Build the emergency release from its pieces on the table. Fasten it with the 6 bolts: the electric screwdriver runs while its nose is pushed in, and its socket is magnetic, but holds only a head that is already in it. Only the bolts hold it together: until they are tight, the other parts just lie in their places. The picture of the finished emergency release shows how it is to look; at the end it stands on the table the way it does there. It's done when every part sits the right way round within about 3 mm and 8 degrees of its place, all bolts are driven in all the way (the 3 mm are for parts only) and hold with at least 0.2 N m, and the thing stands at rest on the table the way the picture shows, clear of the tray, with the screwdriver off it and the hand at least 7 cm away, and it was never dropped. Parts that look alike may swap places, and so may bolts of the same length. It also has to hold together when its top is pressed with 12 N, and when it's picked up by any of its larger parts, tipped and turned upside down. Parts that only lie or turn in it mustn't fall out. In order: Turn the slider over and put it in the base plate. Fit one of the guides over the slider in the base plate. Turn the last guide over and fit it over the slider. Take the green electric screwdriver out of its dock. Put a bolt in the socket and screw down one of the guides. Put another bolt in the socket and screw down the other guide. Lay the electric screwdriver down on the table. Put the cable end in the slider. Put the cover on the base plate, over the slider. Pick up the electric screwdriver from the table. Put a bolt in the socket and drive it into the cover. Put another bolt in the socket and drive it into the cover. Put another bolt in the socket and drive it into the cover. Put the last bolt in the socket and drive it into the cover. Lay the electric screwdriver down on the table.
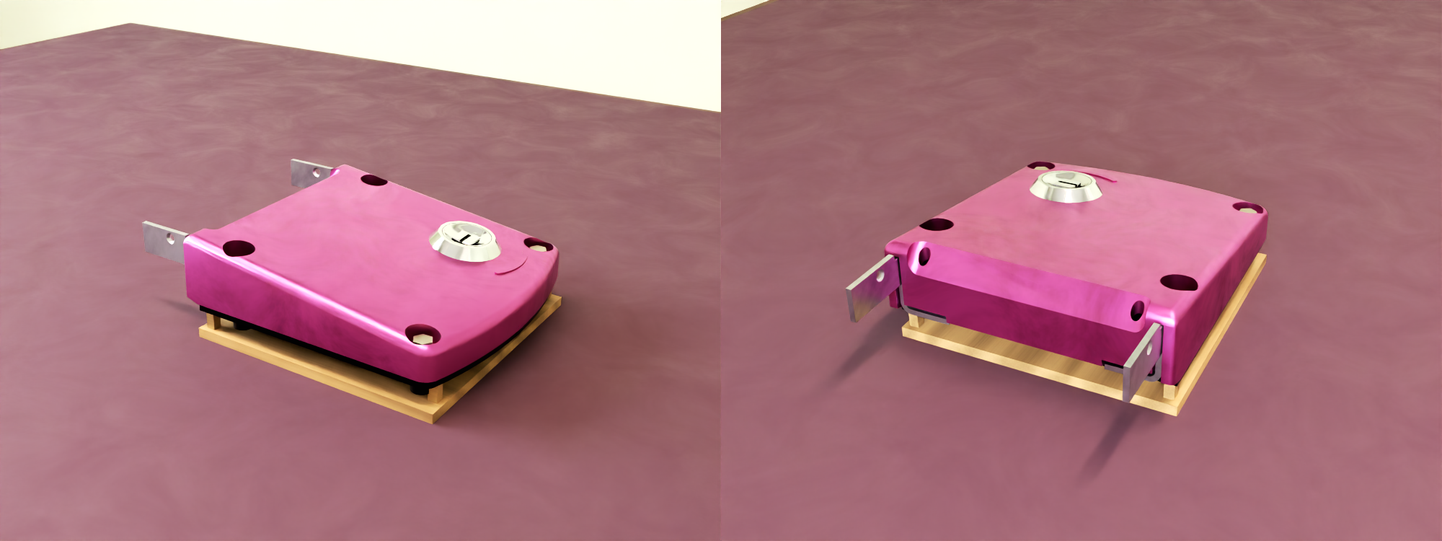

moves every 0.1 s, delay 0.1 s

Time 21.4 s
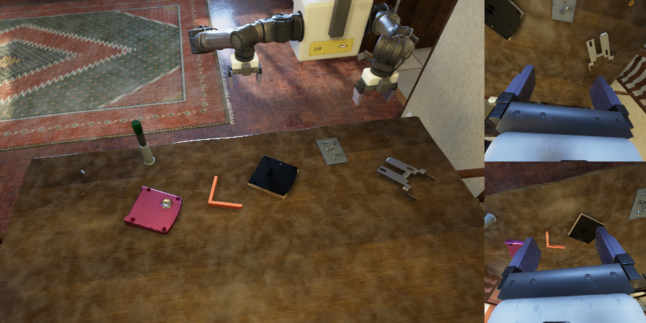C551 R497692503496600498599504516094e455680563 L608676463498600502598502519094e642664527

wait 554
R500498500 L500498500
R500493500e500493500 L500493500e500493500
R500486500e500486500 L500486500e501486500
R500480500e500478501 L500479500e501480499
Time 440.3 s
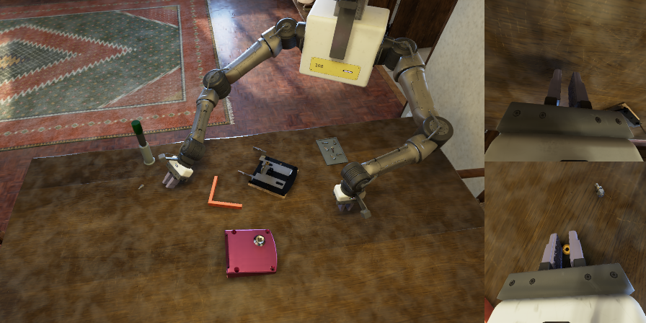C551 R421770440442564450435501576016e469719541 L586759411504600497401503483016e661705449

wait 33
R500499500
R500497500
R501491500
R501483500
R507478501500500497500
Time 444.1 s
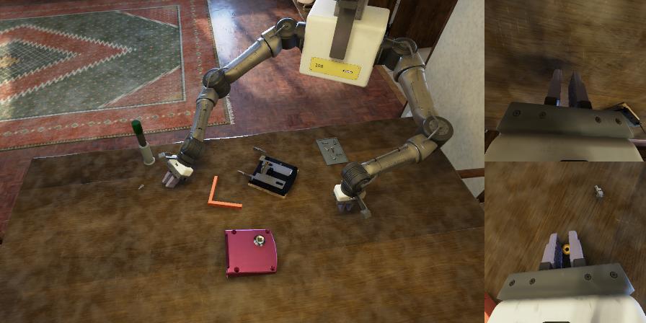C551 R421768440442564449435501576016e469719541 L586759411504600497401503483016e661705449

R514476502501500493500
R528478505502501486500 L499499502500500501500
R542482508502501480500 L497497504499501502511
R551485510503501476500 L493491511497503507500
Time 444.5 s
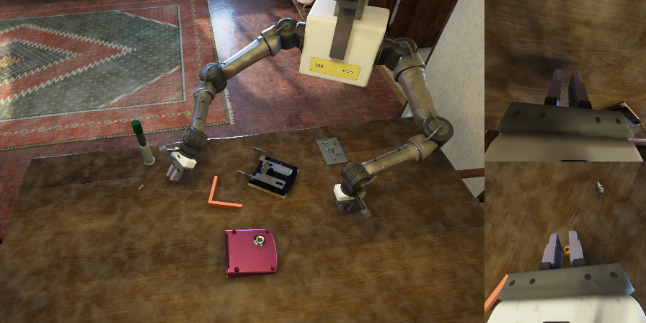C551 R430758441451572451436509576016e465714545 L585759411503600496401502483016e661705449

R555486511503501474500e493492510 L488485519496506512500
R556486511503500473500 L483478526494508517500
R556486511504500473500 L478473532493509520500
R556487511504501473500 L476469536492510522500
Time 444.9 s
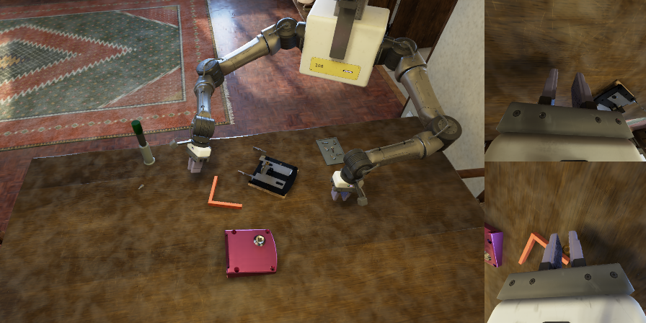C551 R453752446480586454444528578016e462712550 L580751420483598490402482493027e668705449

R557487511503501473500 L477468538492511523500
R557486511503501473500 L476468539492511524500
R556484512503500473500 L475467541492511525500
R555483511503500473500 L474467539492511524500
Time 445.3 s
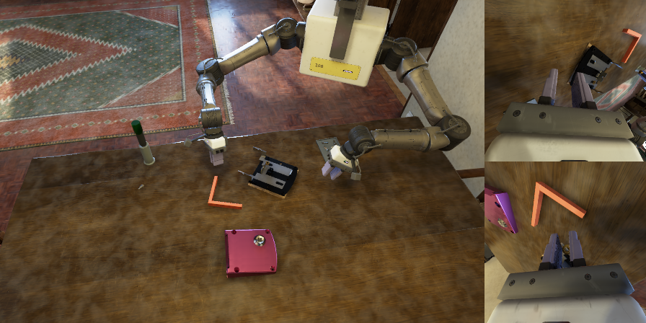C551 R479744451517589458460545580016e462713552 L570735439446583484416448514027e679708452

R555482512504501472500 L475467538492511524500
R557481511504501472500e502507502 L477468537492510523500
R556481511503501473500 L479469537492510523500
R556481510503501473500 L478469537492510522500
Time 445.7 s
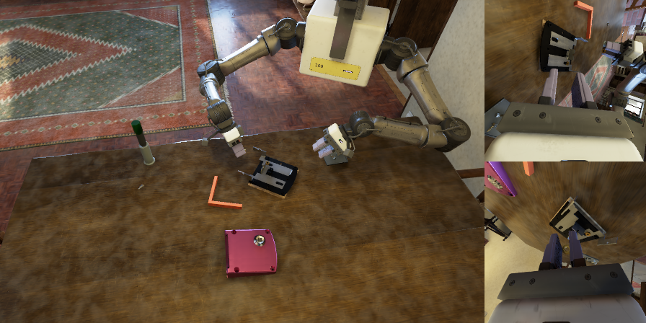C551 R499737455545580461478552582016e462715553 L563722454423562485437428530027e680711454

R556482509503500473500 L477471535492510521500
R556482509503500473500 L476480526494508516500
R554482510503501473500 L475491517497505511500
R548484509503501476500 L476500508498502506500
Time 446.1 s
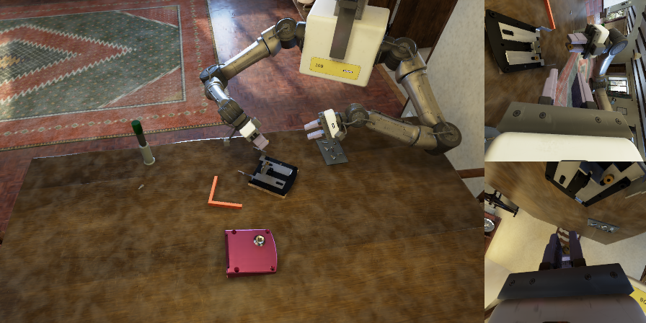C551 R522728459572559463499554584016e465722553 L555712467408538491462419544027e676718455

R541487508502501479500e508517500 L479505503
R529491505501500485500 L486505500
R516495502501500492500 L493503500
L497501499
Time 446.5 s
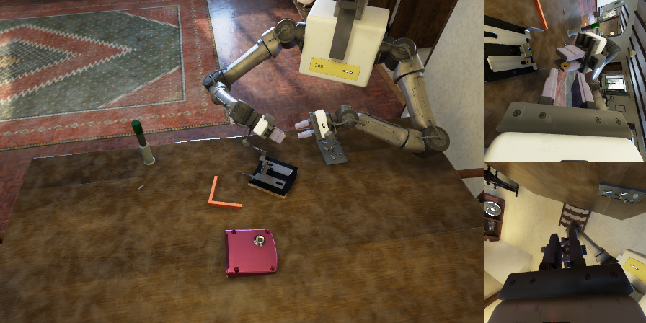C551 R537723462584540464513550586016e468729553 L547714469407535491465418545027e668722455

R502500500
L500500500
hold
hold
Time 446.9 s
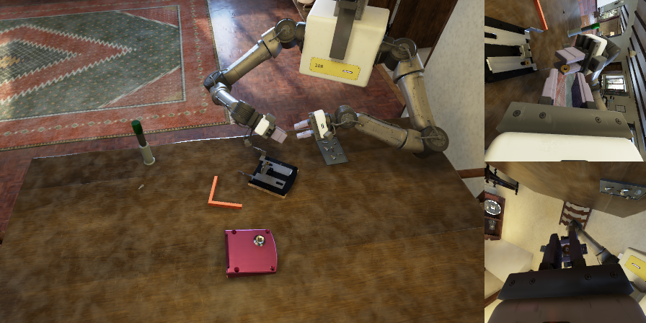C551 R538723462585539464514549586016e469729552 L547714469407535491465418545027e668722455

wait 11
L498501500
L496502499
L490504499501501500500
L484505498
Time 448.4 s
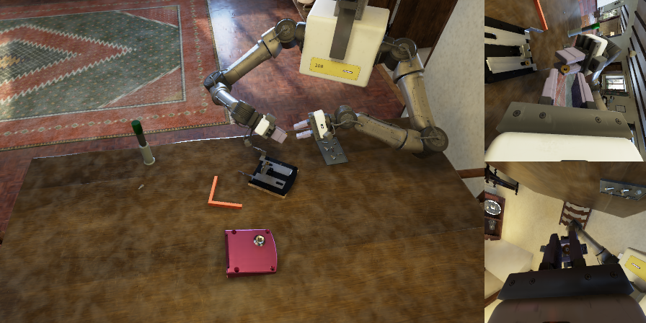C551 R538723462585539464514549586016e469729552 L546714468407535492465418545027e666723455

L482505498501501499500
L485505499
L491503500
L496502500
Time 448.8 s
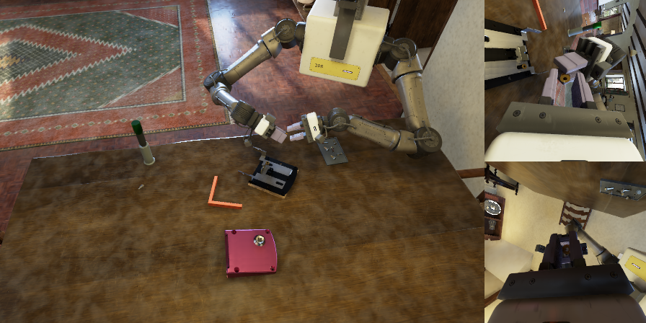C551 R538723462584539464514549586016e469729552 L540716468407536493465418545027e661723454

hold
L499500500
L500499500500500500480
hold
L500500500
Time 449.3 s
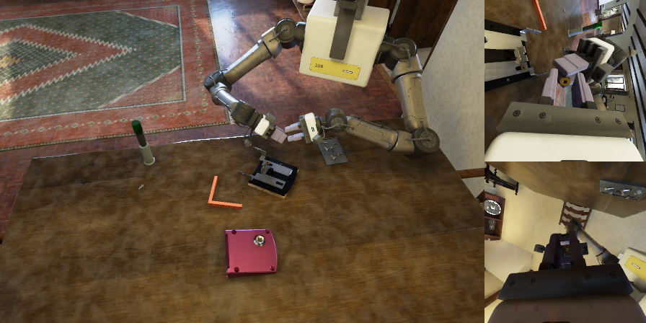C551 R538723462585539464514549586016e469729552 L538717468407536493465418545027e660723454

hold
hold
hold
hold
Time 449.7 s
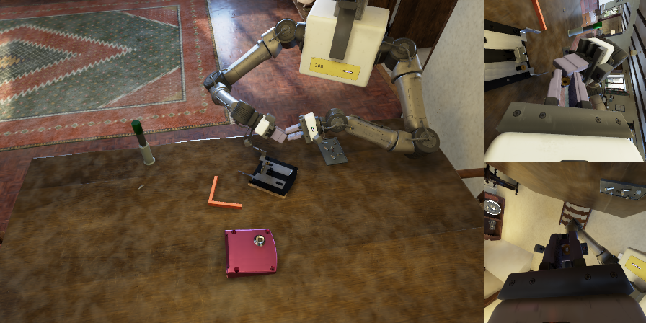C551 R538723462584539464514549586016e469729552 L538717468407536493465418545016e660723454

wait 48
R500499500500500500515
R500499500500500500510
hold
hold
hold
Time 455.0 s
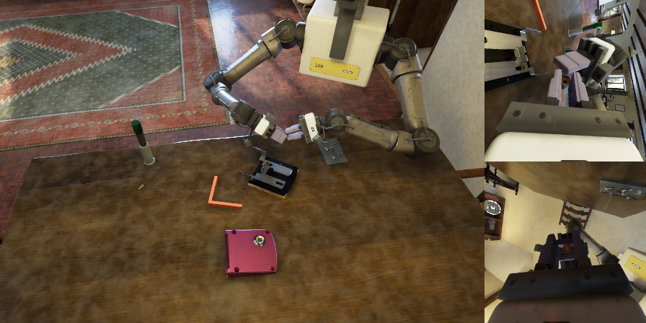C551 R538723462584539464514549586026e469729552 L538717468407536493465418545016e660723454

R499500500 L501499500
L502499500
R495498502 L507498500
R491495504 L512497501
R484492506 L513499499501499497500
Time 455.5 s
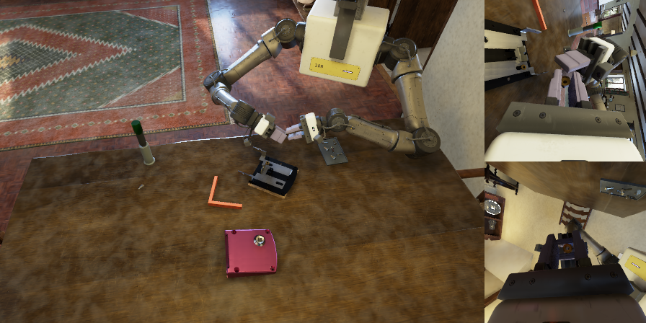C551 R537722462585539464514549586026e468729553 L540716468407536493465418545016e661723454

R479491508 L510504495502498493500
R479491507 L503511491503497487500
R483492506 L497518487504495482500
R490494504 L492523484505494478500
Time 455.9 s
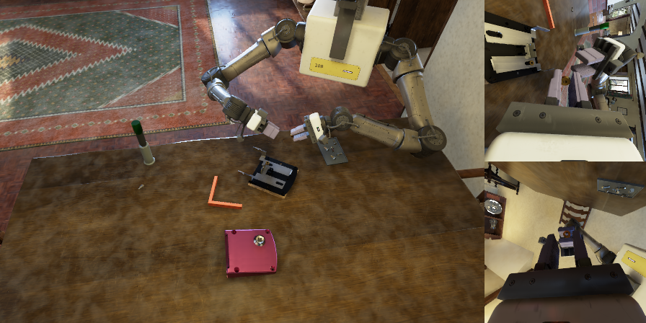C551 R530719465584539464514549586026e465727557 L543718466411545492456420542016e663719453

R494497502 L490526483505494476500
L489528483505494475500
L489528484506494475500
L490527484506493475500
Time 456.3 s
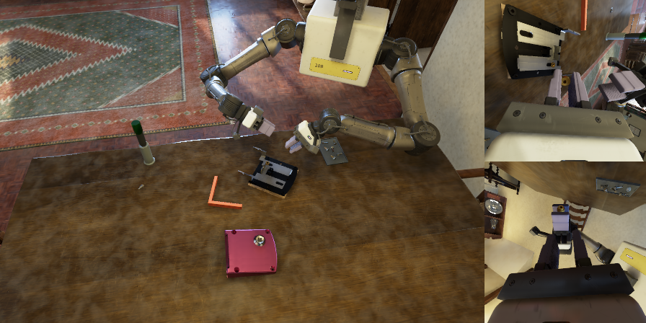C551 R527717466584539464514549586026e465726558 L538729459431572489429437532016e652711450

L490525484505493475500
L490526483505494475500
L490525483506494475500
L491525484505494476500
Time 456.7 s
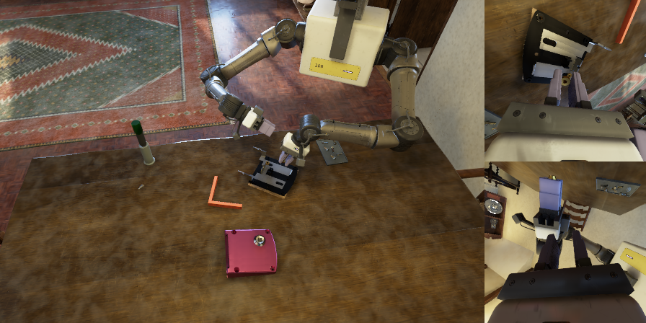C551 R527717466584539464514549586026e465726558 L532741451463592491409465520016e634706451

L493523485504494478500
L495524488504495482500
L496524492503496486500
L498524496501498491500
